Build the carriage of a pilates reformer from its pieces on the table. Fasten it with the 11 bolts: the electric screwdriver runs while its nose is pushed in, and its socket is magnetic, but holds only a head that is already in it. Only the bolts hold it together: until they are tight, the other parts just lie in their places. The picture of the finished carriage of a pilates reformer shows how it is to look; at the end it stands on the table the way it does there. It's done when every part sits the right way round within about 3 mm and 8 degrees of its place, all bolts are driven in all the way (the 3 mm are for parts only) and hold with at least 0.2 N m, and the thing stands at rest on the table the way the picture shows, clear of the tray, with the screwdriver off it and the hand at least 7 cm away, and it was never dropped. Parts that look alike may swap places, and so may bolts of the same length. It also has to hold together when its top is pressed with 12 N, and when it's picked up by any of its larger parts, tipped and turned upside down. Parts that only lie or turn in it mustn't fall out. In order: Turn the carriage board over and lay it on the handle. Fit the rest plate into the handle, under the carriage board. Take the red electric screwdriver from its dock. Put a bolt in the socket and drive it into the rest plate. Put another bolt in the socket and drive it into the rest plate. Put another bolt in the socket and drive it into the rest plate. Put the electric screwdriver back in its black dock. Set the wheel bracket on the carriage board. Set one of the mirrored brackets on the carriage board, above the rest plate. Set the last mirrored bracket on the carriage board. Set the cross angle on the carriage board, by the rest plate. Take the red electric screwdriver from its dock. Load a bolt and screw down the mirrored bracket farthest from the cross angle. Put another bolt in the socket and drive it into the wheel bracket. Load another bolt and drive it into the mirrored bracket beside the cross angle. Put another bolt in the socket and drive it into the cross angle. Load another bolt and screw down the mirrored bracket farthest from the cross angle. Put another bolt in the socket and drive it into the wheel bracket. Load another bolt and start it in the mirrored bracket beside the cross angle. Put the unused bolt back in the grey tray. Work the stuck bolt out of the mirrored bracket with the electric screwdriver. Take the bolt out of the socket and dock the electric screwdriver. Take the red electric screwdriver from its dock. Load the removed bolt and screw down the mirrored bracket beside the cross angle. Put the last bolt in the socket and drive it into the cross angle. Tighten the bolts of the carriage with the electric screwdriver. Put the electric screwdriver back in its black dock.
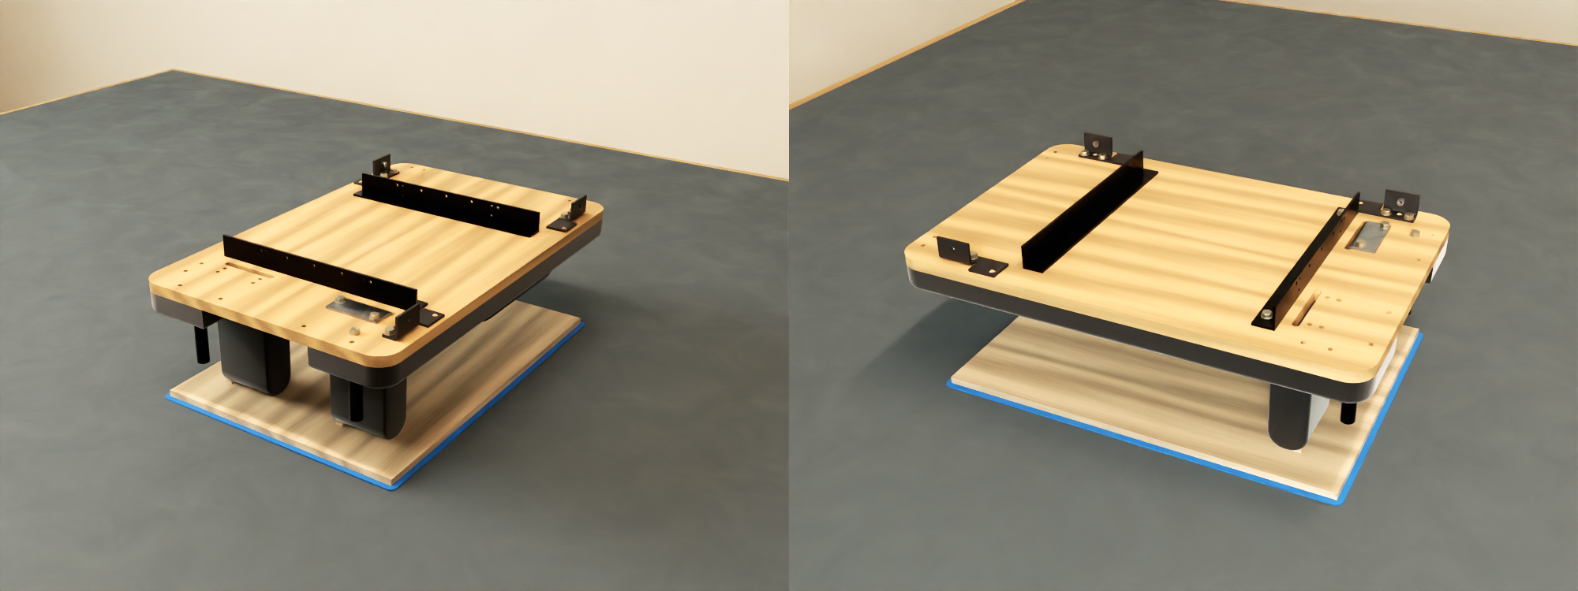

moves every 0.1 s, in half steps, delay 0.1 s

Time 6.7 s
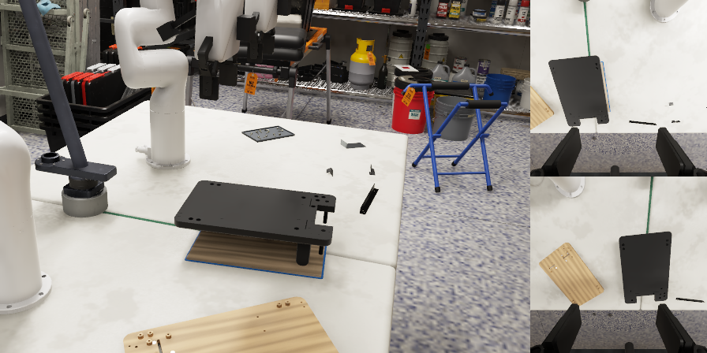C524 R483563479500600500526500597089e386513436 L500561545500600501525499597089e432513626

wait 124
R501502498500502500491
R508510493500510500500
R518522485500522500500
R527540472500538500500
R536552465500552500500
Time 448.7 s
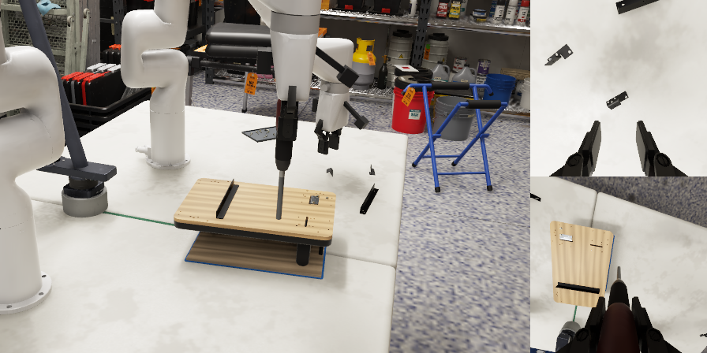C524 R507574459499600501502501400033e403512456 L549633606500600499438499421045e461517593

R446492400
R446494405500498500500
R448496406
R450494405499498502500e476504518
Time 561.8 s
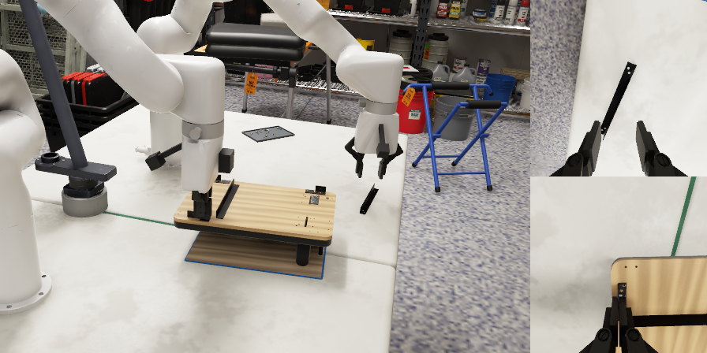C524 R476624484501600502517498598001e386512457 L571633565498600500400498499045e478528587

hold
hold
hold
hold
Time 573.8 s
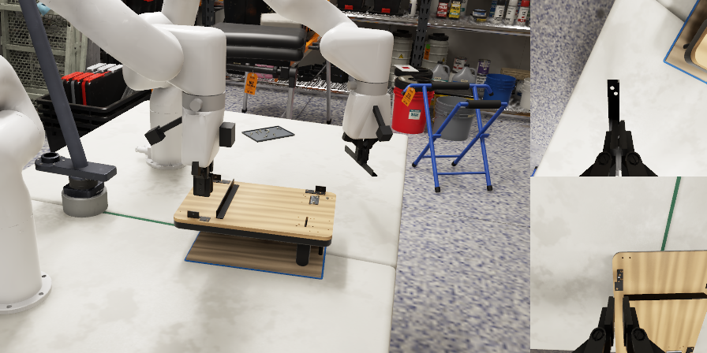C524 R476611484501600502517498598010e379513457 L559616547500600499409500460001e465521588

L467454453500418500500
L464460454502420501500
L464464454502420501500
L464470454500420500500e478496490
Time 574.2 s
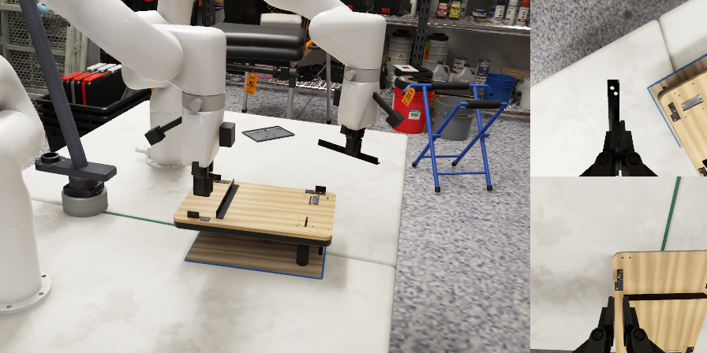C524 R476611484501600502517498598010e379513457 L552607537501600500447500415001e460519587

L462484453499420502500
L462492453500420500500
L466502455500422500500
L462512453500420500500
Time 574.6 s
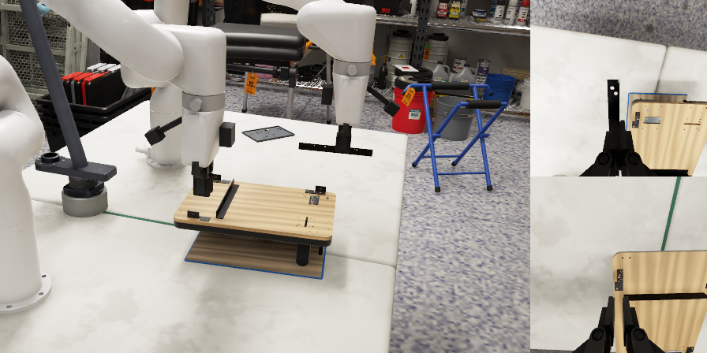C524 R476611484501600502517498598010e379513457 L543604526501600500510500401001e457519585

L464520454499420502500
L464520454500420500500
L464518454500420500500
L463516451498420499500
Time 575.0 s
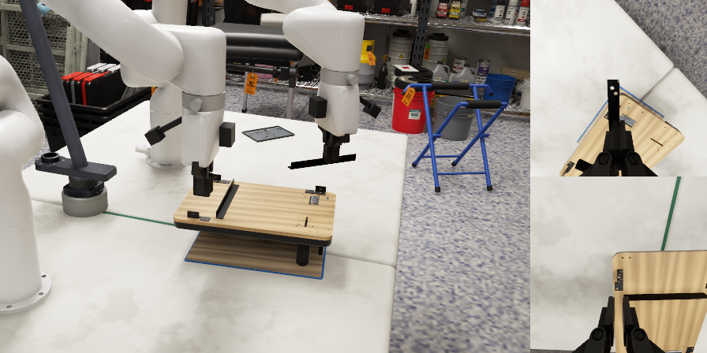C524 R476611484501600502517498598010e379513457 L537607517500600500557500418001e455520581

L467516453498420499500
L466518458500426500500e484510472
L469520462500434500500
L476526473500448500500
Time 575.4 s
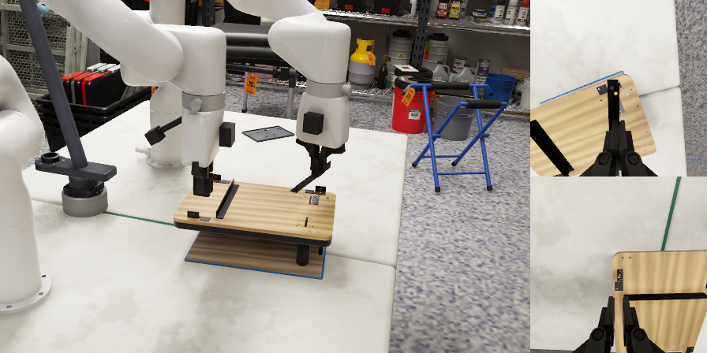C524 R476611484501600502517498598010e379513457 L529611506501600500594499466001e452522575

L484530484500462500500
L488532489500478500500
L494532494
L499530497
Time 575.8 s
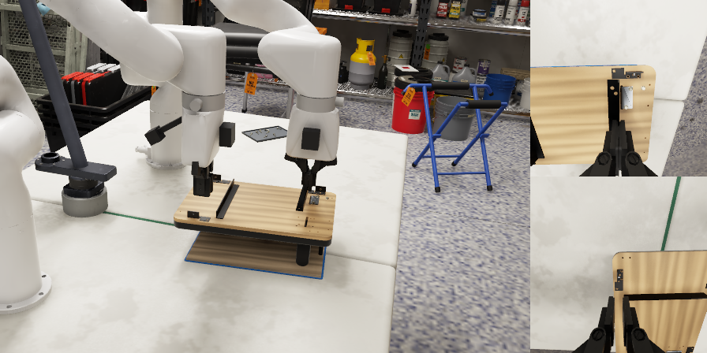C524 R476611484501600502517498598010e379513457 L527617504501600501599499485001e451524572

L500522500
L500516500
hold
hold
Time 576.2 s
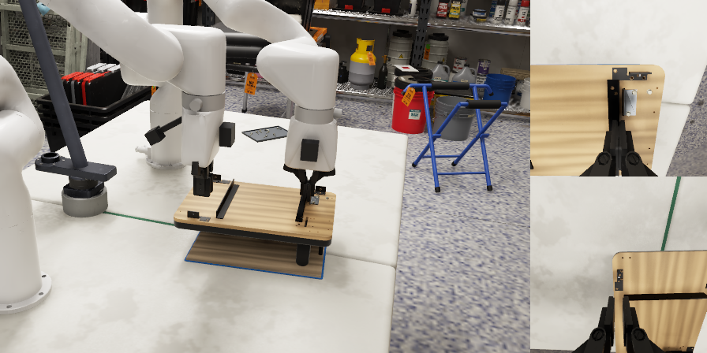C524 R476611484501600502517498598010e379513457 L527622504501600501599499485001e452525571

hold
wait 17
L498502499
L497504498
L495508497
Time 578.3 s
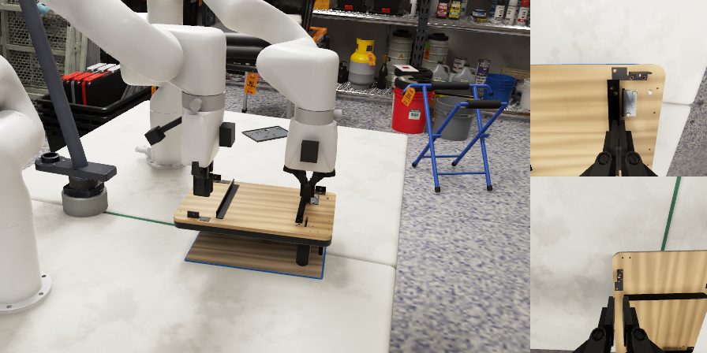C524 R476611484501600502517498598010e379513457 L527622503501600501599499485001e452525571

L496506495
hold
hold
L500500500
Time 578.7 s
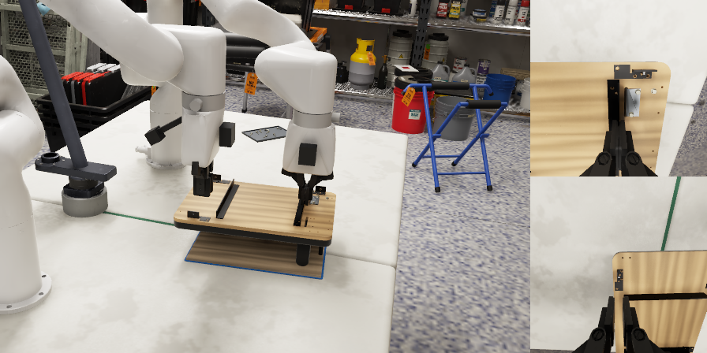C524 R476611484501600502517498598010e379513457 L526623503501600501599499485001e452525570

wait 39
L500502500
hold
L500502500
L501502498
L500504500
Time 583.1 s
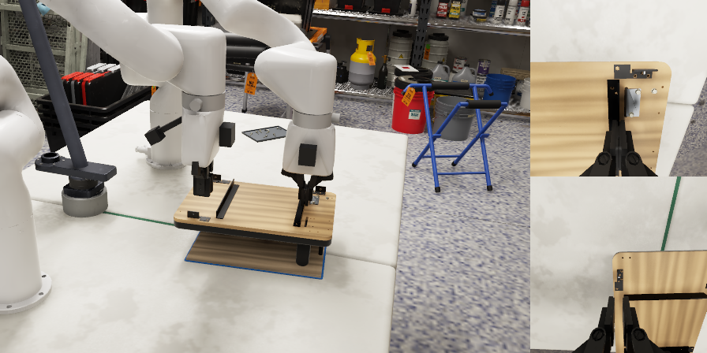C524 R476611484501600502517498598010e379513457 L526623503501600501599499485001e452525570

L500506500
L500504500
hold
hold
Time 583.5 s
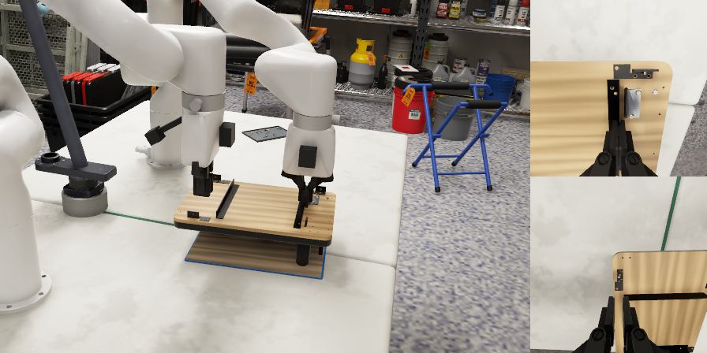C524 R476611484501600502517498598010e379513457 L526624503501600501599499485001e452525570

hold
hold
hold
L500502500
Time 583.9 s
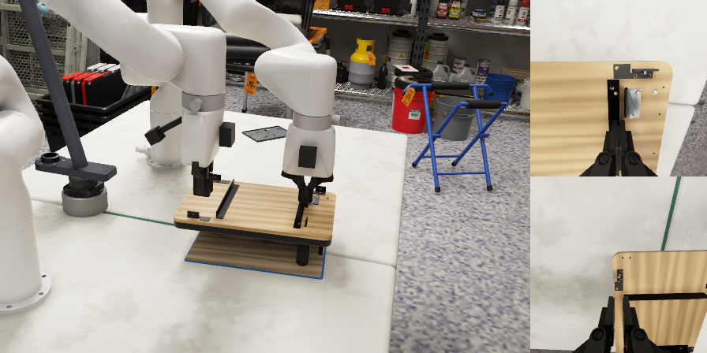C524 R476611484501600502517498598010e379513457 L526624503501600501599499485001e452525570

hold
hold
hold
hold
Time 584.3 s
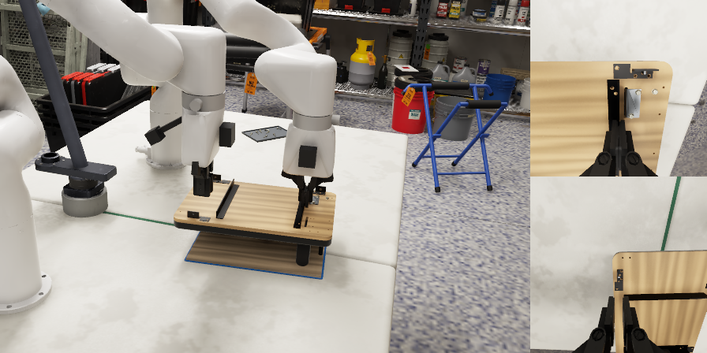C524 R476611484501600502517498598010e379513457 L526624503501600501599499485001e452525570

hold
hold
hold
hold
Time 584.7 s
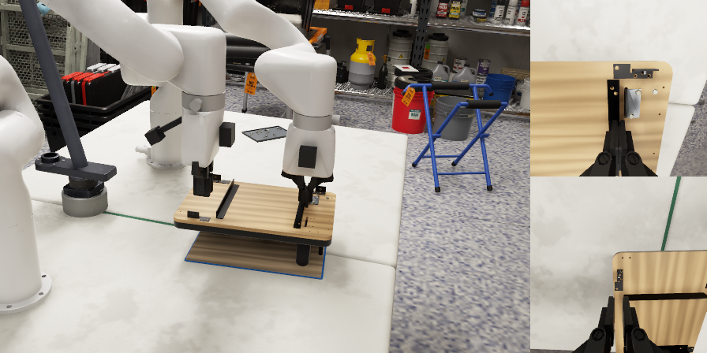C524 R476611484501600502517498598010e379513457 L526624503501600501599499485001e452525570

hold
hold
hold
hold
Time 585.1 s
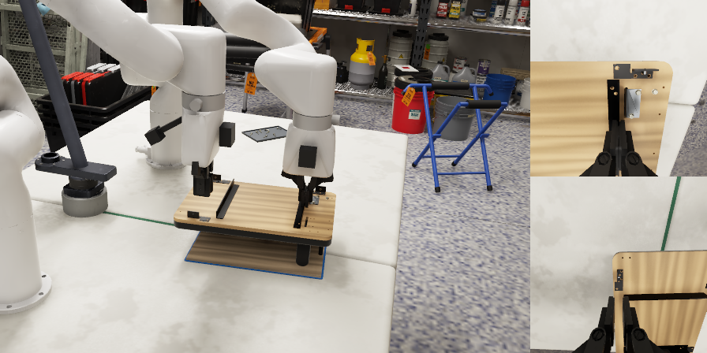C524 R476611484501600502517498598010e379513457 L526624503501600501599499485001e452525570

hold
L500502500500498500500
hold
hold
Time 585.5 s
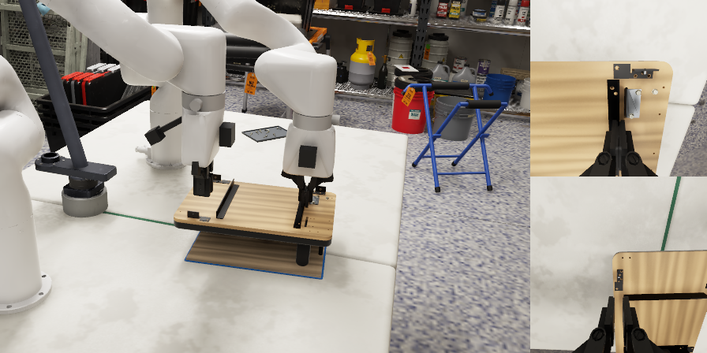C524 R476611484501600502517498598010e379513457 L526624503501600501599499485001e452525570

hold
hold
hold
hold
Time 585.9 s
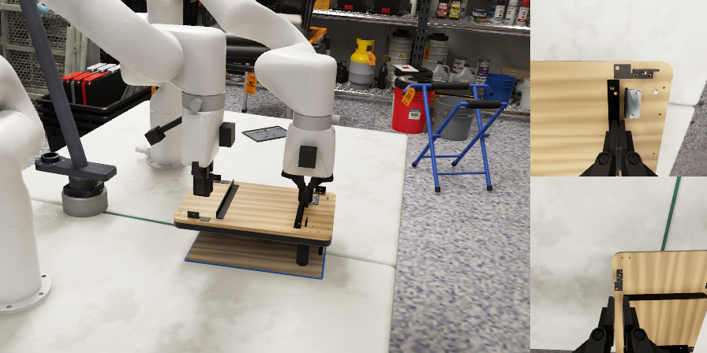C524 R476611484501600502517498598010e379513457 L526624503501600501599499486001e452525570

hold
hold
hold
hold
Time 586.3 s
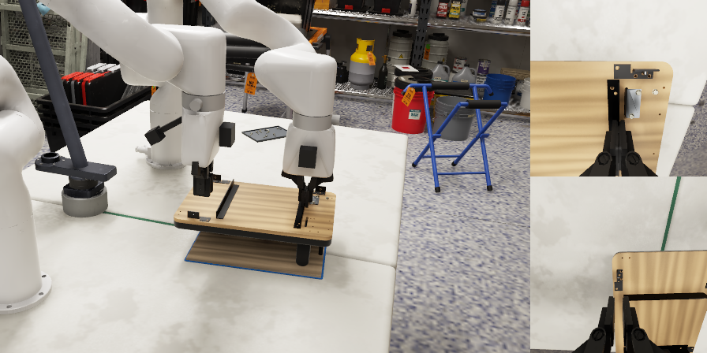C524 R476611484501600502517498598010e379513457 L526624503501600501599499486001e452525570

hold
hold
hold
hold
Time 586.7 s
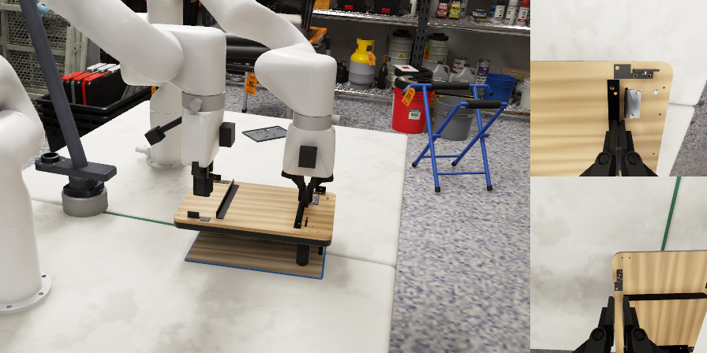C524 R476611484501600502517498598010e379513457 L526624503501600501599499486001e452525570

hold
hold
hold
hold
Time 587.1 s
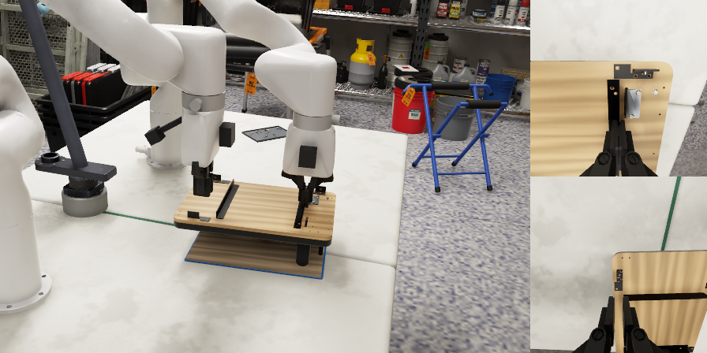C524 R476611484501600502517498598010e379513457 L526624503501600501599499486001e452525570

hold
hold
hold
hold
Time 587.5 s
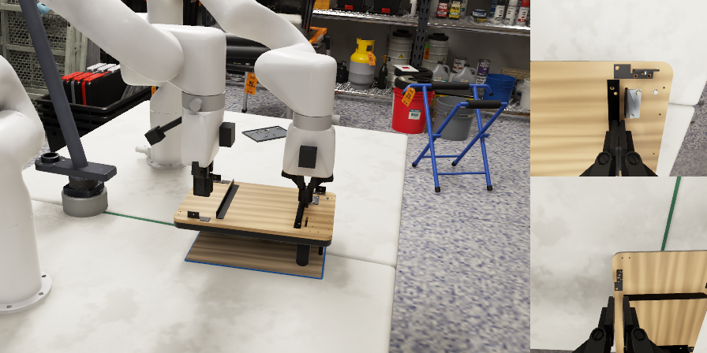C524 R476611484501600502517498598010e379513457 L526624503501600501599499486001e452525570

hold
hold
hold
hold
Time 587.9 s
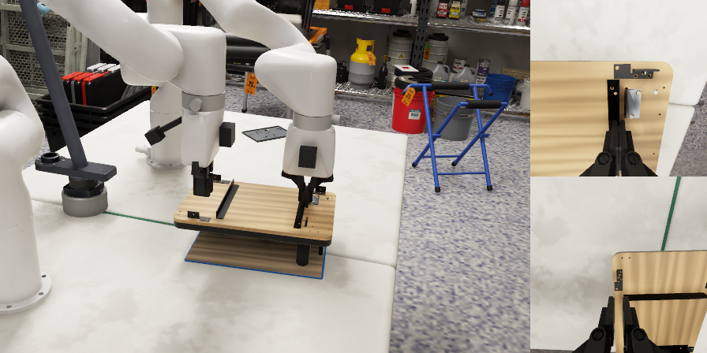C524 R476611484501600502517498598010e379513457 L526624503501600501599499486001e452525570

hold
hold
hold
hold
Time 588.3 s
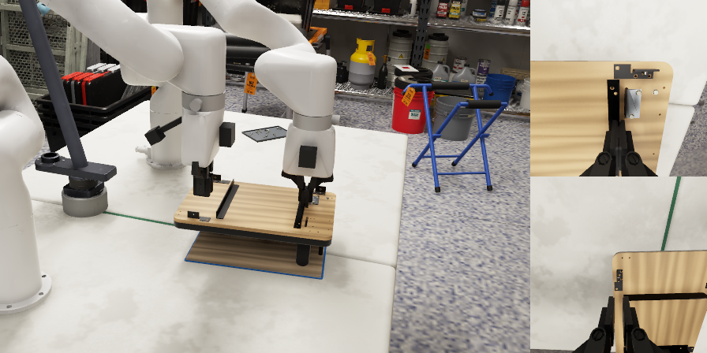C524 R476611484501600502517498598010e379513457 L526624503501600501599499486001e452525570

hold
hold
R500500500500500500540 L500502500500500500514
R499498490500506500540 L500502500500500500504
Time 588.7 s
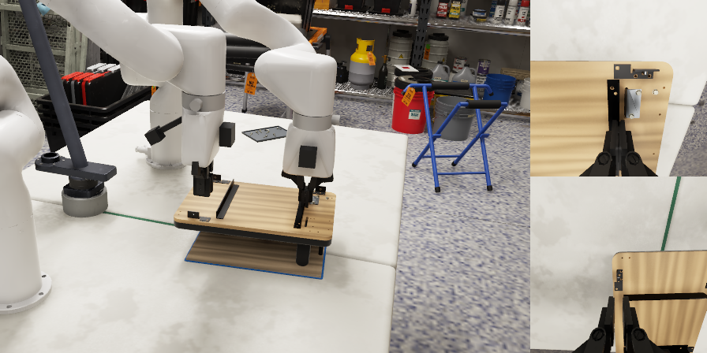C524 R476611484501600502517498598010e379513457 L526624503501600501599499486001e452525570

R497496477500516500540
R492490457500530500540e472508512 L500496500
R486486439500542500540 L500490500
R482482423500552500537 L500480500
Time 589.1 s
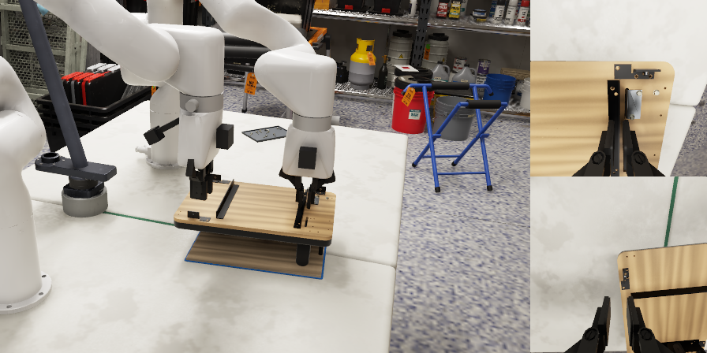C524 R475609476501600502537498593034e373515458 L526624503501600501599499486010e452525570

R482482411499562502500 L500470500
R480480406499568502500 L501464505
R478480398499572502500 L502462513
R478478398498570499500e483514538 L504468530500496500500
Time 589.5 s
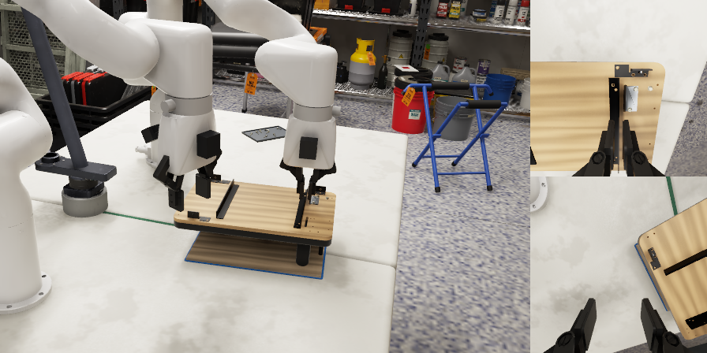C524 R471606459501600501571498570063e366518463 L526618504501600500599499486010e451523573

R476480397499570502500 L507478552500494500500
R477480399499570502500 L512492576499492502500
R478478398499572502500 L511504594499490502500
R479478403497568501500 L512510601500488500500
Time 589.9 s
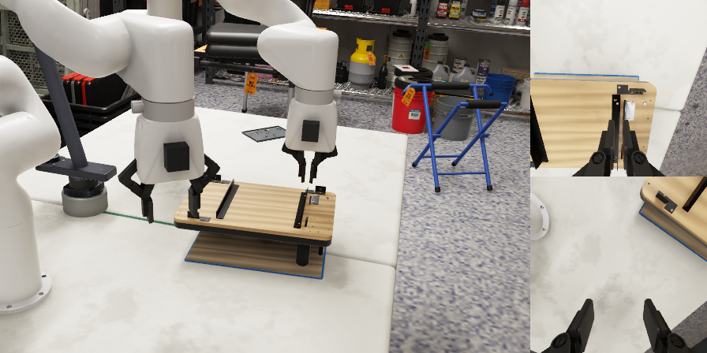C524 R466601434501600501598499518062e366520470 L528614519501600500600499491010e450518584

R477480404497568501500e530496524 L509514606500490500500
R476480401499570502500 L513516606500490500500
R479482400500570500500 L518518607500488500500
R480482401500568500500 L515516598500490500500
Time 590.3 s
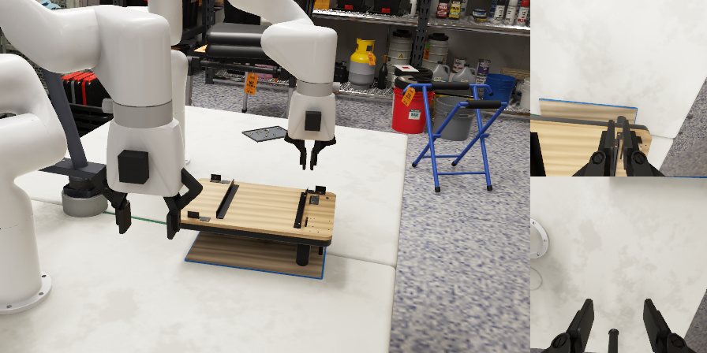C524 R462597415501600500596499474062e373518473 L530617539501600500600499498010e449514597

R479480396499570502500 L518516607500488500500
R479480396499570502500 L515518607500488500500
R480480399497570501500 L512516608500488500500
R479482403497568501500 L510514607500490500500
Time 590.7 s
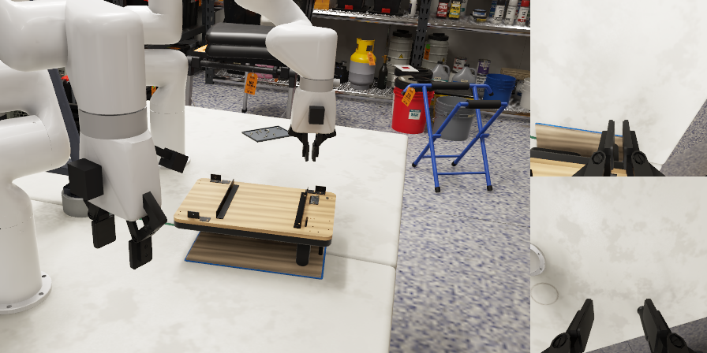C524 R457593393500600500571500429062e384514468 L533621561501600499600499507010e449512608

R480482401499568502500 L508514608500488500500e492500558
R477482399500570500500 L500516606500488500500
R479478403498568499500 L492514599500490500500
R479478403498568499500 L483512599500490500500
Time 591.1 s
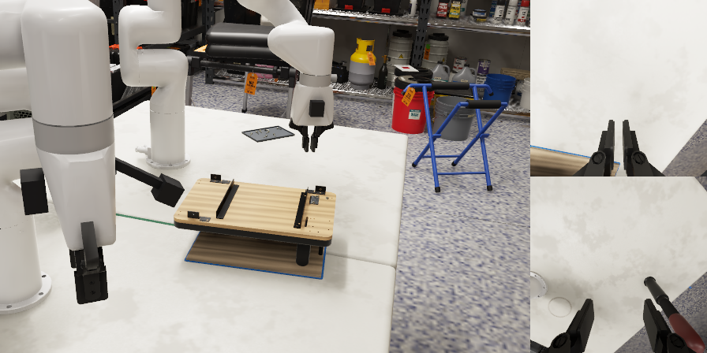C524 R452589373500600500527500404062e392512458 L533624583501600499599499515010e446512621

R479482400499570502500 L477512602500490500500
R477484404499568502500 L470512598500492500500
R481484408500566500500 L468512601500492500500e451514557
R484492422500554500500 L466512600500490500500
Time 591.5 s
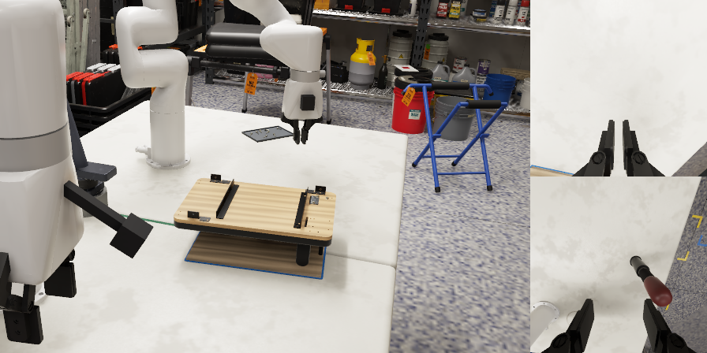C524 R448585352499600500476500403062e399512444 L527626605501600498598499521010e436515633

R487506438500542500500 L465516602500490500500
R493518459498528499500 L465516598500492500500
R495524476498516499500 L465516602502490501500e452514519
R498526492 L463514601502490501500
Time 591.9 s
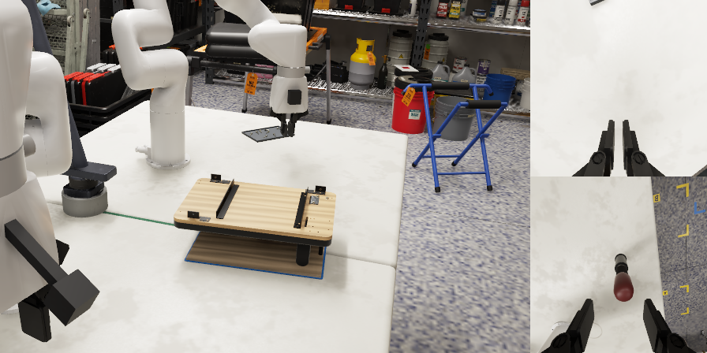C524 R446587340500600500450500414062e402513437 L518630628502600498596499529010e425518639

R498524496 L464514604500490500500
R500514500 L464514604500490500500
L462512603500492500500e474508501
R500502500 L464512599500492500500
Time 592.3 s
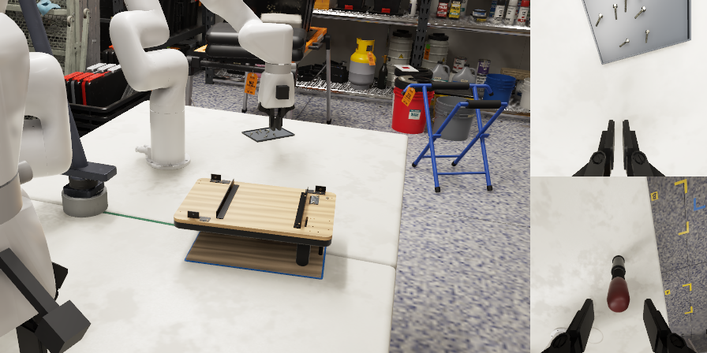C524 R445591340500600500449500414062e402513436 L511632647502600497594499535010e418520640

R500500500 L464512604500490500500e486506504
L469518591502492501500
L475522580502492501500
L482526556500494500500e517498510
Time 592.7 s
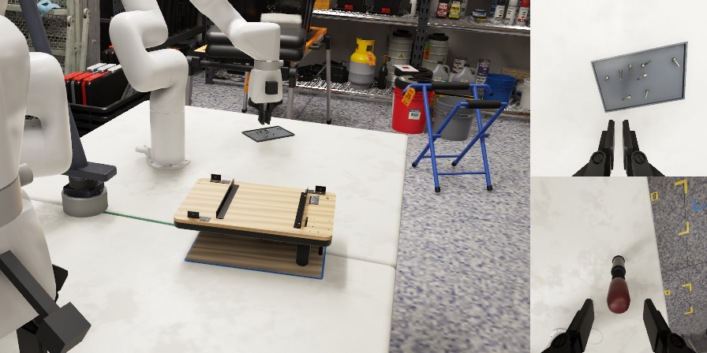C524 R445591340500600500449500414062e402513436 L504636667502600497591500540010e418520640

L486528540
L492528523
L501522507
R500500500500502500500 L502514501
